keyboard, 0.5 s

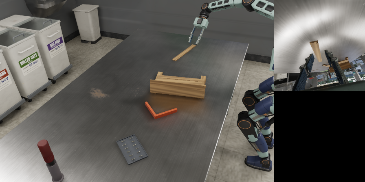R 393 808 1708, -42 70 -58, 81 0 -58, 47. Base. Camera 859, -4 59 80, 100 6 0

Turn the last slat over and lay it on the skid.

> d6 f14 w17 k1 e4 j1
